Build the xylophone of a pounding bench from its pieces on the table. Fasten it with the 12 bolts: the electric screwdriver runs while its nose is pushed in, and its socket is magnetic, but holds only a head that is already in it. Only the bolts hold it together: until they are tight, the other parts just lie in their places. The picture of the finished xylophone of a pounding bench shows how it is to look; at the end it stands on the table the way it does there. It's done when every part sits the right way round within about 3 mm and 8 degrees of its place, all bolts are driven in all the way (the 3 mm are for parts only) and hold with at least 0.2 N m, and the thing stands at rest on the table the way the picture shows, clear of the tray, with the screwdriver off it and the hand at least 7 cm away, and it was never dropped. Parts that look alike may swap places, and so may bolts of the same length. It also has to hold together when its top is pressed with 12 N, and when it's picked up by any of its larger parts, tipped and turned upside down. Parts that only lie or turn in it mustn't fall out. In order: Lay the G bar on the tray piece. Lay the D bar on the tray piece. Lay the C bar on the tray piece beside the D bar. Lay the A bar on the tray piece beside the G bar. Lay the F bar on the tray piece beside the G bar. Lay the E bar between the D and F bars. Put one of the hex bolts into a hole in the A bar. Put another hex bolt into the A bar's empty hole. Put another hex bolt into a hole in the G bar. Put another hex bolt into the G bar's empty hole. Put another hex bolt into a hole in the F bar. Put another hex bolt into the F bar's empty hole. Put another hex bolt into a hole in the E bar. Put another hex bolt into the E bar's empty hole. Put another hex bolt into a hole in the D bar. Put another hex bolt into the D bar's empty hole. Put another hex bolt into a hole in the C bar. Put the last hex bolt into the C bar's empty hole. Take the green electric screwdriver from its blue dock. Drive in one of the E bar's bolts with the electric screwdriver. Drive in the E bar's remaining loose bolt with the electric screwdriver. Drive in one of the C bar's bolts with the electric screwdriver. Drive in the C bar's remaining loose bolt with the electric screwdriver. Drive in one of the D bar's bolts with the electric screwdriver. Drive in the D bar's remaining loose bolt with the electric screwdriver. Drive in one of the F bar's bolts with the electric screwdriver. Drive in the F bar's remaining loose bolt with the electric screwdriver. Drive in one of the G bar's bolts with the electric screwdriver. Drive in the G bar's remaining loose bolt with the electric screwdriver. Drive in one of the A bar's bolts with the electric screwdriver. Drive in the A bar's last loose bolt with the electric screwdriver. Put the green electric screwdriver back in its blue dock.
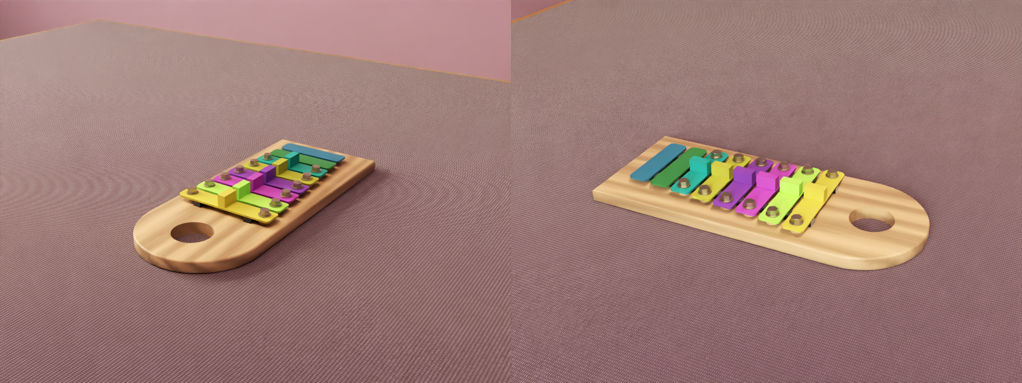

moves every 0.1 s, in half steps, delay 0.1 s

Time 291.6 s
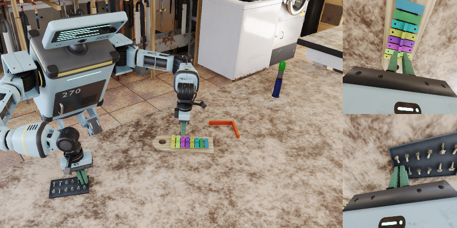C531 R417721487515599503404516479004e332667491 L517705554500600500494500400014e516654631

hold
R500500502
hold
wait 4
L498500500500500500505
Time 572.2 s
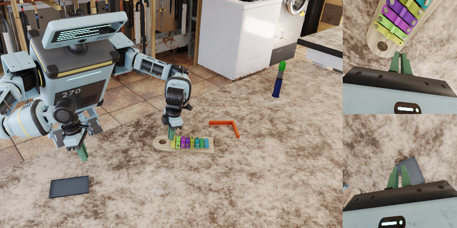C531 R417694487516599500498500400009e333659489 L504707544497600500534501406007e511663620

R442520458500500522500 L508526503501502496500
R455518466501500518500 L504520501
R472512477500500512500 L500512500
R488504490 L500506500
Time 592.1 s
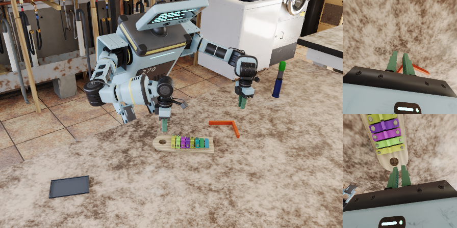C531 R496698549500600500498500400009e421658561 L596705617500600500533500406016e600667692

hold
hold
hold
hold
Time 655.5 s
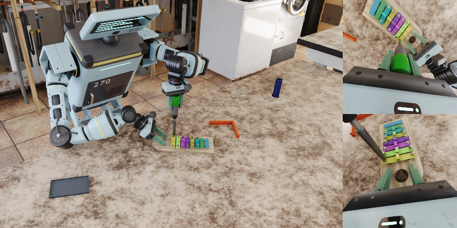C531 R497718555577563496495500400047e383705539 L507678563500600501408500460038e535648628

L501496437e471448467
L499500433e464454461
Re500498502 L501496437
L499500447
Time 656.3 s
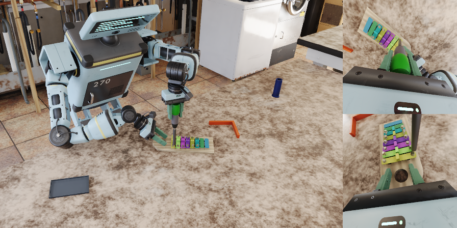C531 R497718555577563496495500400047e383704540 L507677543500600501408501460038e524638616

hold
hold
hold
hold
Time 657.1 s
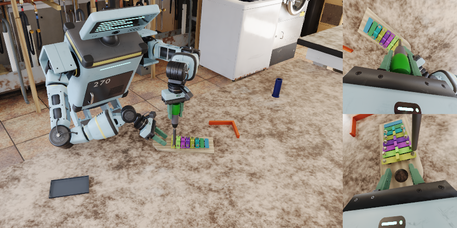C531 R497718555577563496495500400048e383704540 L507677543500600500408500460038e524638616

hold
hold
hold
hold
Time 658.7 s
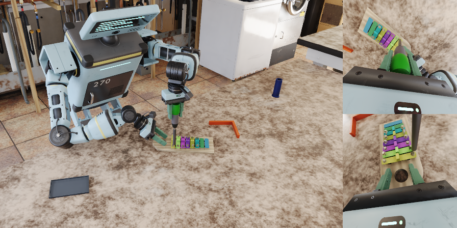C531 R497718555577563496495500400048e383704540 L507677543500600500408500460038e524638616

hold
hold
hold
hold
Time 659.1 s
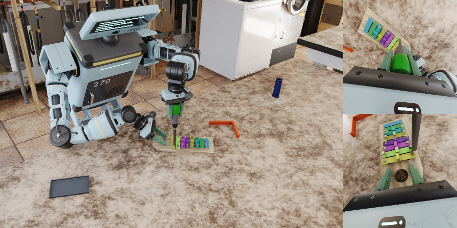C531 R497718555577563496495500400048e383704540 L507677543500600500408500460038e524638616

hold
hold
hold
hold
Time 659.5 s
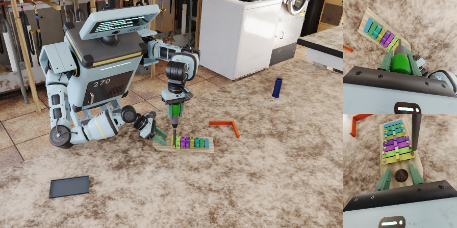C531 R497718555577563496495500400048e383704540 L507677543500600500408500460038e524638616

hold
hold
hold
hold
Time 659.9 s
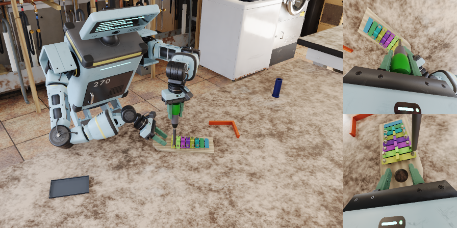C531 R497718555577563496495500400048e383704540 L507677543500600500408500460038e524638616

hold
hold
hold
hold
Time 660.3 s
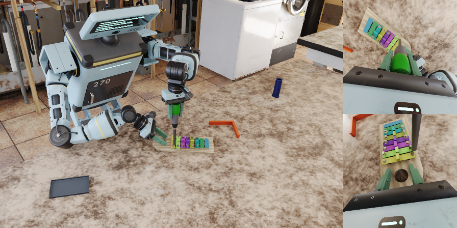C531 R497718555577563496495500400048e383704540 L507677543500600500408500460038e524638616

L500500500500496500500
L496500499500486500500
L494500501500478498500
L492502501501476496500
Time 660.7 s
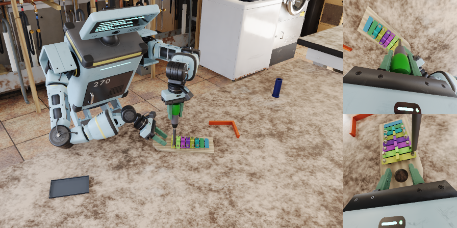C531 R498718555577563496495500400047e383704540 L506677543500600501411501454038e524638616

L492502501501476496500
L491502503500476498500
L493502503500478498500
L498502502500486498500
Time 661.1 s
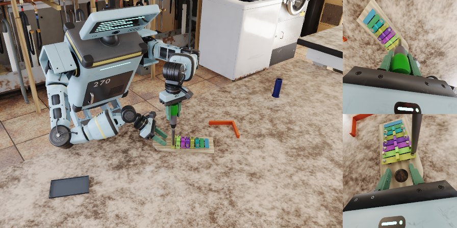C531 R497718555577563496495500400047e383704540 L504678544503600501421503439038e524639616

L498502500
L500504498
L500506498500504500500
L500506500500516500500
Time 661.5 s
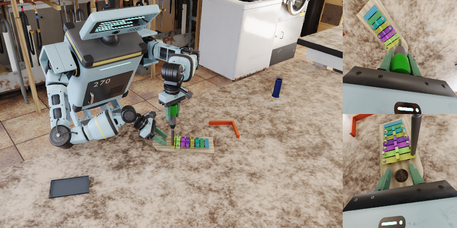C531 R497718555577563496495500400047e383704540 L504679544503600502423504436038e524639615

L500506500500528500500
L500502498500534502500
L500502498502528502500
L500502498500516500500
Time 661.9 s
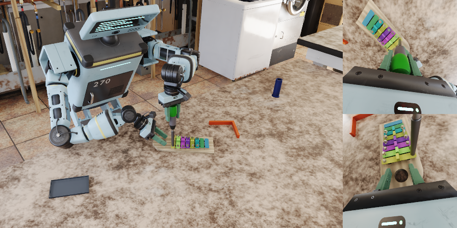C531 R497718555577563496495500400047e383704540 L504680544504600502412504452038e523640615

hold
hold
hold
Le492562488
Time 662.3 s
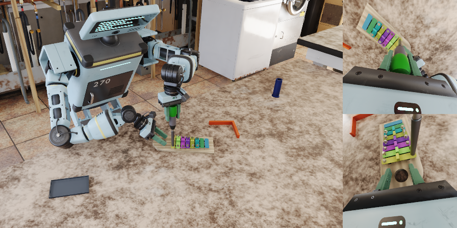C531 R497718555577563496495500400047e383704540 L504680544504600502410504456038e524640615

hold
hold
hold
L506504501497500504500
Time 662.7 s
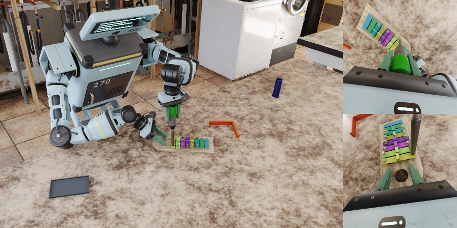C531 R497718555577563496495500400047e383705539 L504680544504600502410504456038e522648614

L511506504497500508500
L510510502497500508500
L506514501
L502514498
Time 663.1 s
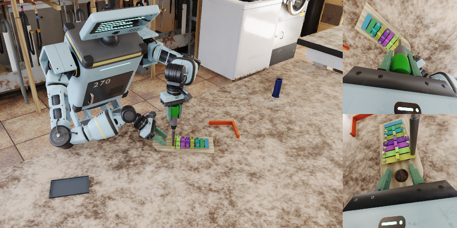C531 R497718555577563496495500400047e383705539 L506680545500600500410500456038e524649616

hold
L500510498
hold
L500512498
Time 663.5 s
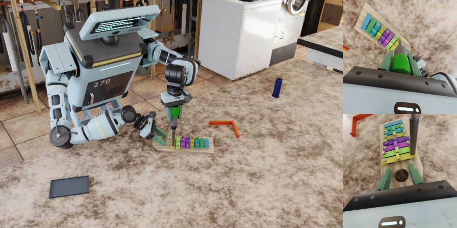C531 R497718555577563496495500400047e383705539 L506681545500600500410500456038e524649616

hold
hold
hold
hold
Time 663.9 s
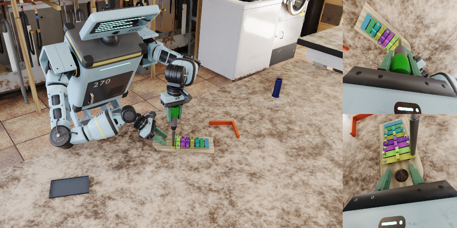C531 R497718555577563496495500400047e383705539 L506681545500600500410500456038e524649616

L502512498
hold
hold
L500512498
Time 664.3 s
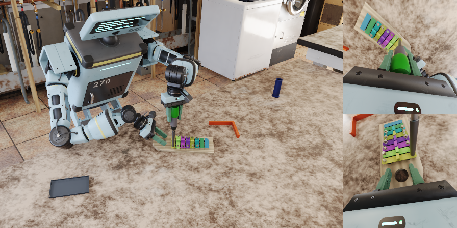C531 R497718555577563496495500400047e383705539 L506681545500600500410500456038e524650616

hold
hold
hold
L500512498
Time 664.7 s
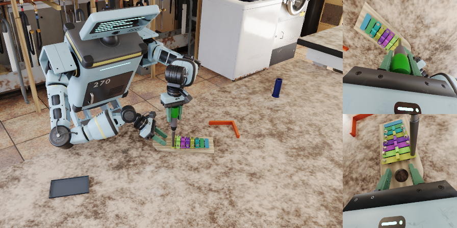C531 R497718555577563496495500400047e383705539 L506682545500600500410500456038e524650616

hold
hold
L502512498
hold
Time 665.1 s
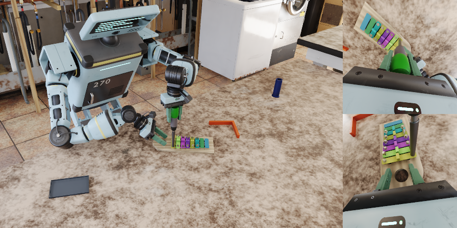C531 R497718555577563496495500400047e383705539 L506682545500600500410500456038e524650616

hold
L500512498
hold
hold
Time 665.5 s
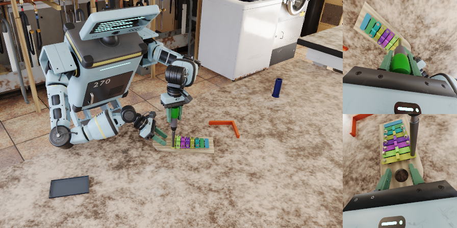C531 R497718555577563496495500400047e383705539 L506682545500600500410500456038e524650616

hold
Le474570485
hold
hold
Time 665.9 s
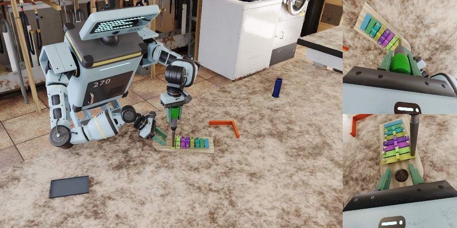C531 R497718555577563496495500400048e383704540 L506682545501600500410500457038e521657614

hold
hold
L500506500
L500500500
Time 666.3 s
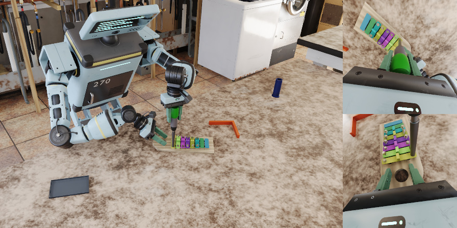C531 R497718555577563496495500400048e383704540 L506682545500600500410500456038e521658614

L500488500e504482501
L502478498
L511476496e506464501
L521478494e508458503
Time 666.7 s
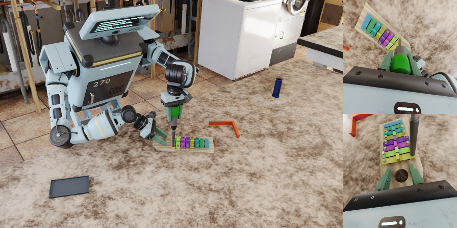C531 R498718555577563496495500400047e383704540 L506679545499600500410500456038e522653614

L532488491e509462506
L532496491e507472505
L521500496
L509496497
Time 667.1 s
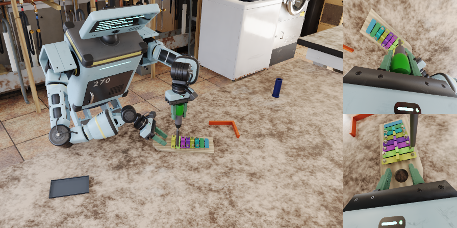C531 R498718555577563496495500400048e383704540 L512677543500600500410500456038e523647615

hold
hold
hold
hold
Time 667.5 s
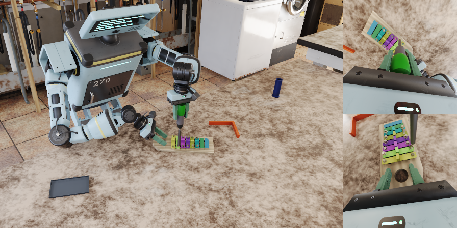C531 R498718555577563496495500400048e383704540 L512677543500600500410500456038e523647615

hold
hold
hold
hold
